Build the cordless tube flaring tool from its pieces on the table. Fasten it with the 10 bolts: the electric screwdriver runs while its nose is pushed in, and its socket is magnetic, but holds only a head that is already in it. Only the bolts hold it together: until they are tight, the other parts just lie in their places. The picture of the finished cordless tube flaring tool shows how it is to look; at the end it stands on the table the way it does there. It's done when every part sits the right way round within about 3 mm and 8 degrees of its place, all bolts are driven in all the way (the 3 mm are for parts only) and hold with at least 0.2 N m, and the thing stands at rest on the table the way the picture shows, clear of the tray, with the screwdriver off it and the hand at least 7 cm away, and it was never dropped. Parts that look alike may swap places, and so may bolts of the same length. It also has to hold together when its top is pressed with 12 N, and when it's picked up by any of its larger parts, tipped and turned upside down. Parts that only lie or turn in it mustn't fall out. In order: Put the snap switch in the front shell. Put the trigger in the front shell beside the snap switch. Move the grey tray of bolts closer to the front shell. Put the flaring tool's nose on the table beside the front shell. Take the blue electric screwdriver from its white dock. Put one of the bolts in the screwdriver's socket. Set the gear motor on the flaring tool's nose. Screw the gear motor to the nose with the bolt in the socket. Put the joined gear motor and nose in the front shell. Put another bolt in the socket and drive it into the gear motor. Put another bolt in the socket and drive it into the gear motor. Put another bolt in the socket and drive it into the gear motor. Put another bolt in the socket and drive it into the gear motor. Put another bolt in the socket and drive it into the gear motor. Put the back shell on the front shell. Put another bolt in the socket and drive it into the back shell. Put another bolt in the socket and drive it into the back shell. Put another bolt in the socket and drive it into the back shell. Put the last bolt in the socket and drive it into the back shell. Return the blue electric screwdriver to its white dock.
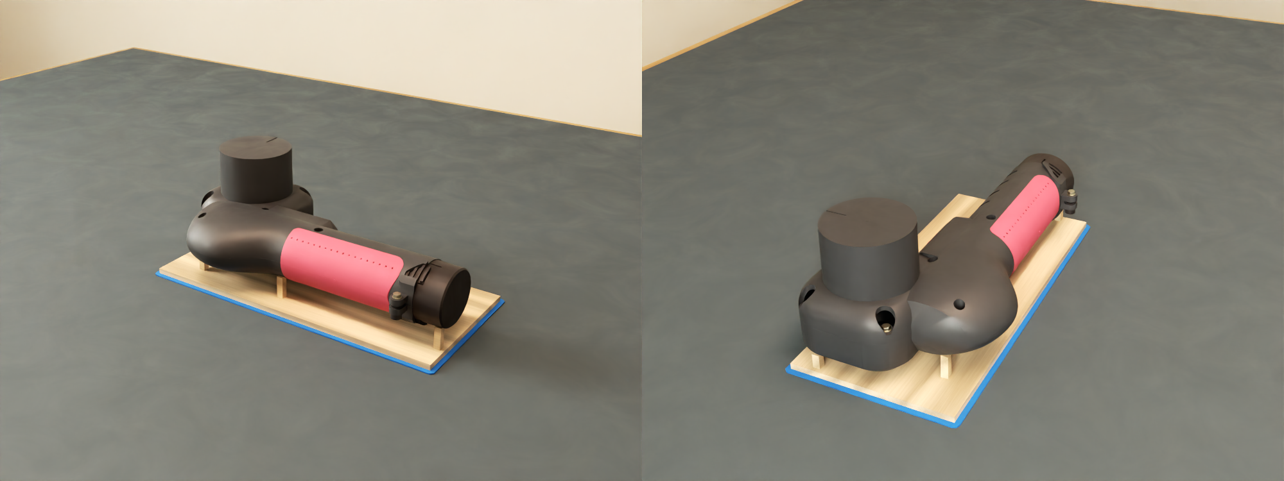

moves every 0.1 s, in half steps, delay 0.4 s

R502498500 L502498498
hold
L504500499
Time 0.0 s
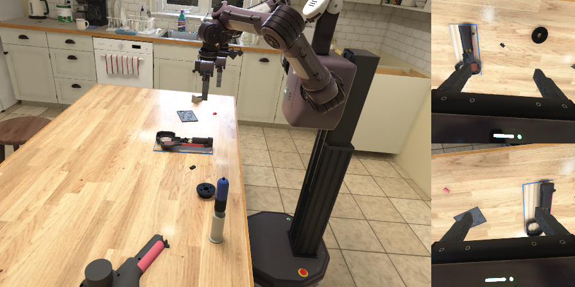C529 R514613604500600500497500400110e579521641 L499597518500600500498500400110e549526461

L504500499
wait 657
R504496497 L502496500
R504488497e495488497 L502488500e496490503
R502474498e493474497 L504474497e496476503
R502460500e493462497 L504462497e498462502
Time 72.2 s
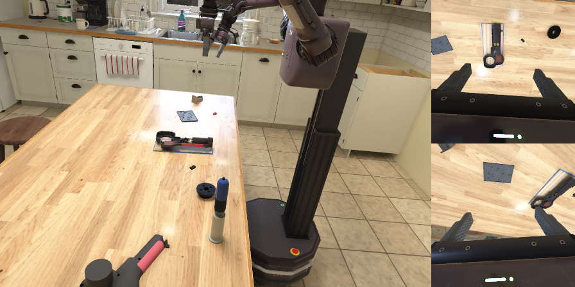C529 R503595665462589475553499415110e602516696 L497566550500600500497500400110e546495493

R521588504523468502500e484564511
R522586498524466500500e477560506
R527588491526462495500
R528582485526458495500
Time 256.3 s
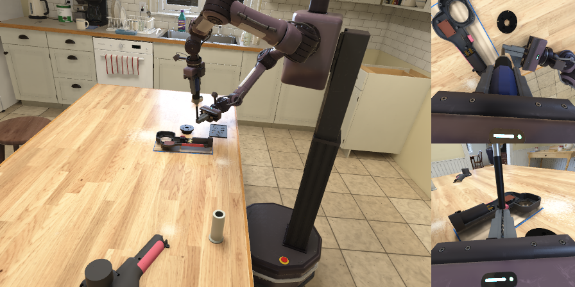C529 R492659588441514420420501560001e582591663 L488619583511598514548482586032e507520509

L504500499500430500500
L502500498502430500500
L502498498500428500500
L502498498500428500500
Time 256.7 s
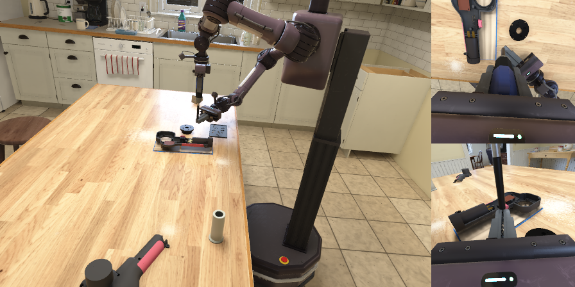C529 R492659588441514420420501560001e582591663 L492619589500600500493500600032e506521520

L504498497500430500500e498506502
L504498497500430500500e503494506
Re491500495 L506498497500430500500
L506498499500428500500e499504506
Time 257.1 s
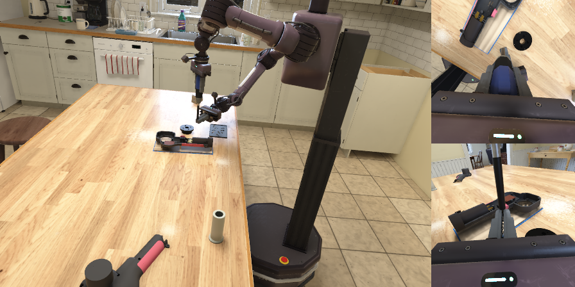C529 R492659588441514420420501560002e582591663 L492619588500600501441500581032e505525520

L502498500500446500500e502492510
L502500498500486500500
L502498498500510500500
L502498500500510500500
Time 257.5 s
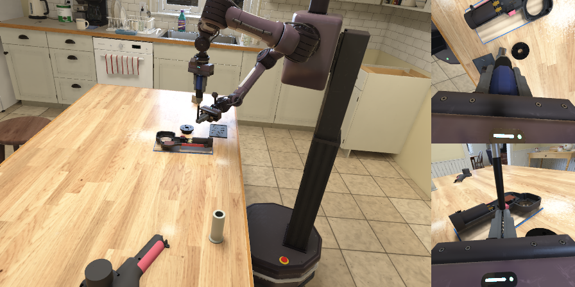C529 R492659588441514420420501559001e581591663 L492619588500600501408499539032e505525519

L502498500
hold
hold
hold
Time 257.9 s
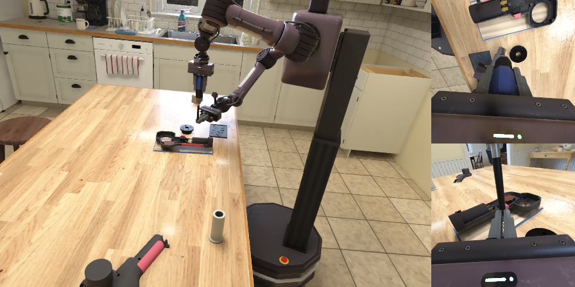C529 R492659588441514420420501560002e581591663 L492619588500600501404500529032e505524519

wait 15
R502498498500500502514
R502498498500500502508
hold
hold
hold
R504498499
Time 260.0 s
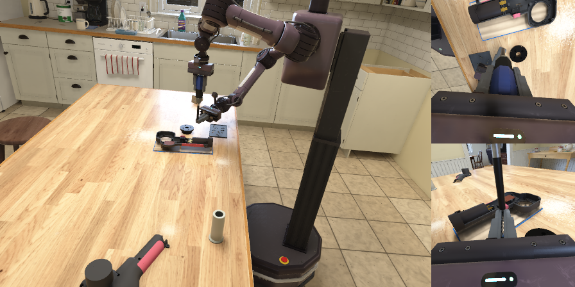C529 R492659588441514420420500560002e581591663 L492619588500600501404499530032e506524519

L502490498
L504480497
L504472499
L504468499
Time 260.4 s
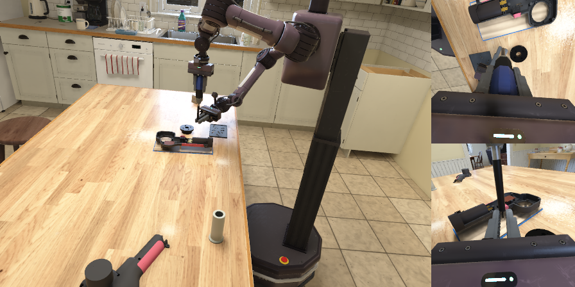C529 R492659588441514420420500560010e581591663 L492619588500600501404500530032e505524519

L502474500
L502486498
L502494498
hold
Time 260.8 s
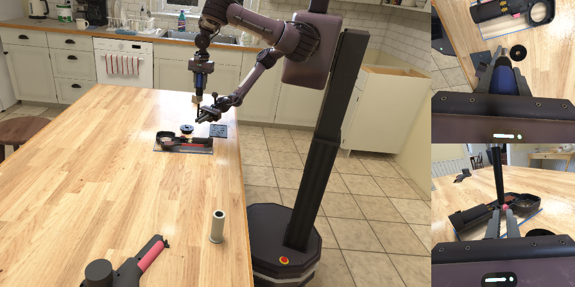C529 R492659588441514420420500560010e581591663 L492615588500600501404500530032e506522519

hold
hold
hold
hold
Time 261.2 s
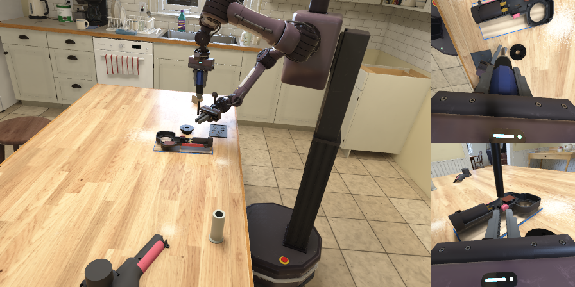C529 R492659588441514420420500560010e581591663 L492613588500600501404500530032e506521518

hold
hold
hold
R502498500
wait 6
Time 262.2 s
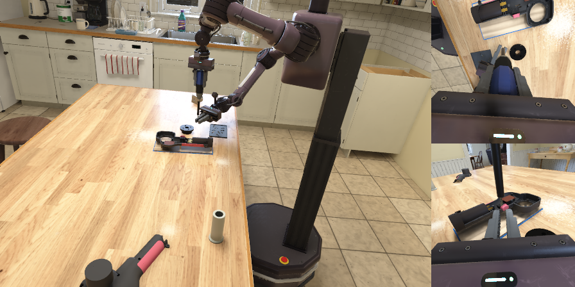C529 R492659588441514420420500560010e581591663 L492613588500600501404500530032e506521518

hold
hold
hold
hold
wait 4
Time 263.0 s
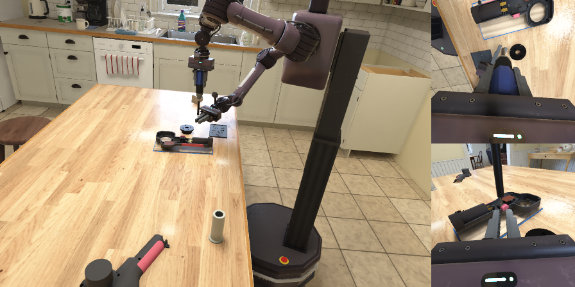C529 R492659588441514420420500560010e581591663 L492613588500600501404500530032e506521518

hold
hold
hold
hold
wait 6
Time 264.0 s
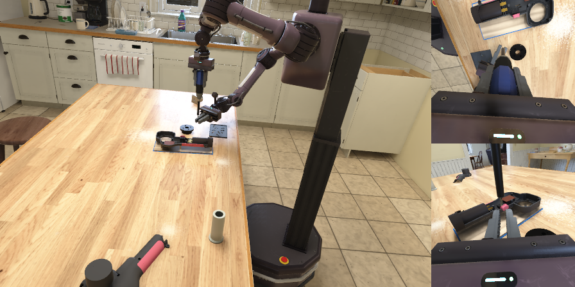C529 R492659588441514420420500560010e581591663 L492613588500600501404500530032e506521518

hold
hold
hold
hold
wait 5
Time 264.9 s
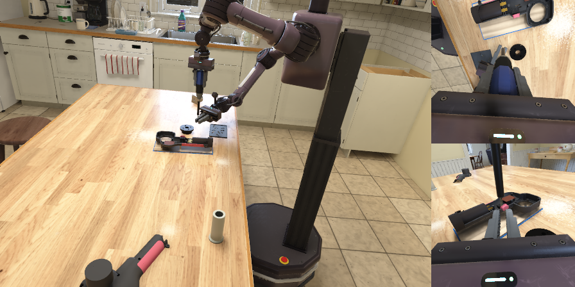C529 R492659588441514420420500560010e581591663 L492613588500600501404500530032e506521518

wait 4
R507496507
R513496514
R515496518
R515494516
R510496508
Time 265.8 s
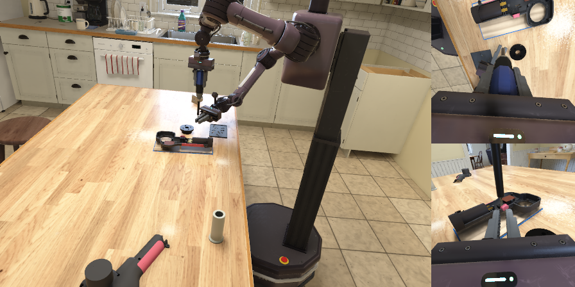C529 R492659588441514420420500560010e581591663 L492613588500600501404500530032e506521518

R504498501
hold
hold
hold
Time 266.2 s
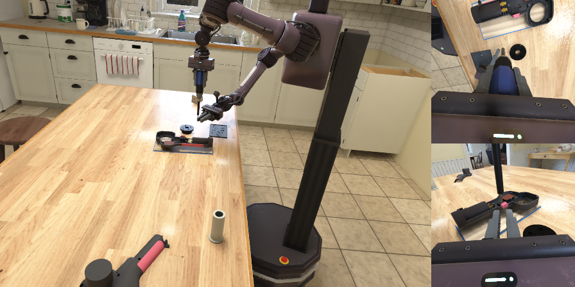C529 R494659592441514421420500560010e583589666 L492613588500600501404500530032e506521518

hold
hold
hold
B501498500
B504490500
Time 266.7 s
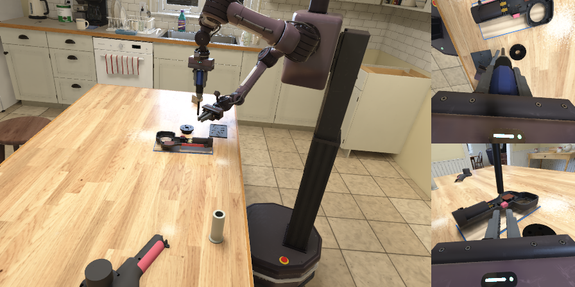C529 R495659592441514420420500560010e583589666 L492613588500600501404500530032e506521518

B508478500
B512467500
B515458500
B518450501
B520445501
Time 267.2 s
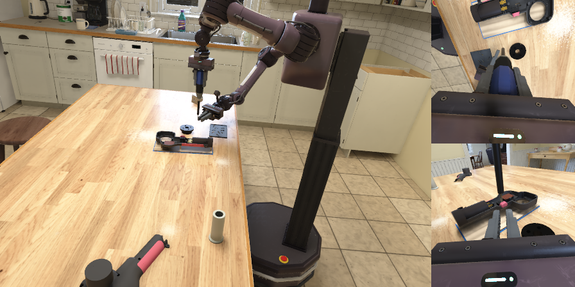C529 R495658594441514420420500560010e583589668 L492613590500600501404499530032e506521520

B521444501
B521445501
B519448500
B517453500
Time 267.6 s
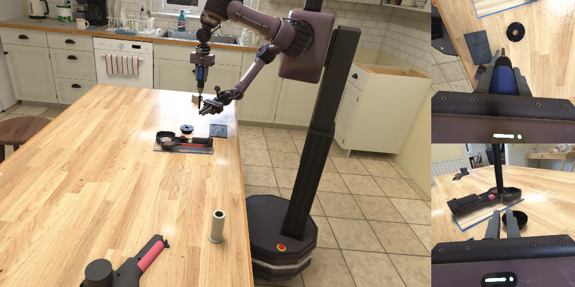C529 R495659616441514420420500559010e584589687 L493613612500600501404500529032e507521540

B514461500
B510471501
B506482500
hold
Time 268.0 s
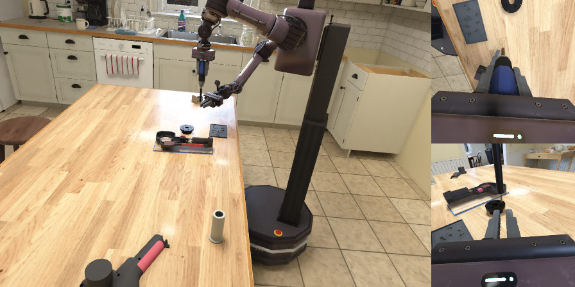C529 R496659642441514420420500559010e584589713 L493613638500600501404500529032e507521565

hold
hold
hold
hold
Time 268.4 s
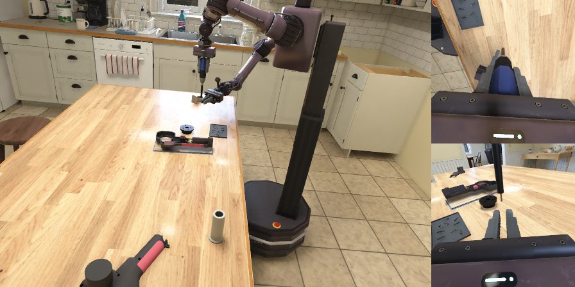C529 R496659654441513420419500559010e584589727 L494613650500600500404500529032e508521579

hold
hold
hold
hold
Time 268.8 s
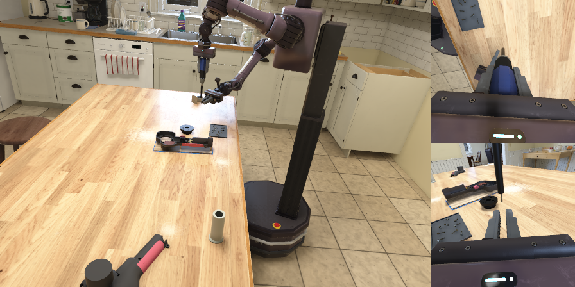C529 R496659652441514420419500559010e584589727 L494613648500600501404500529032e508521579

hold
hold
hold
hold
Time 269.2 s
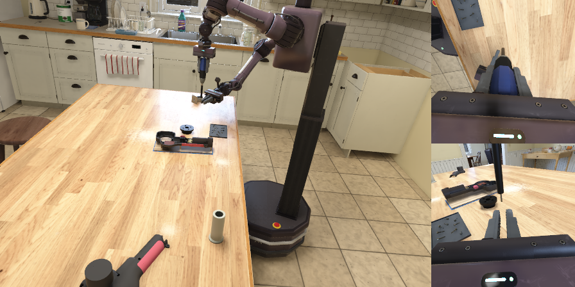C529 R496659653441514420419500559010e584589727 L494613649500600501404500529032e508521580

hold
hold
hold
hold
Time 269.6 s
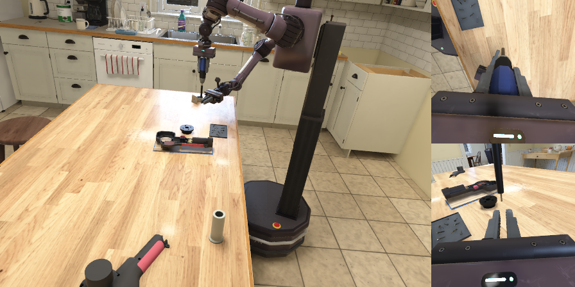C529 R496659653441514420419500559010e584589727 L494613649500600501404500529032e508521579

hold
R502498502499500496505
R502498512495504485500
R502498524488508468508
R503498538480512447500
R503496550474518432505
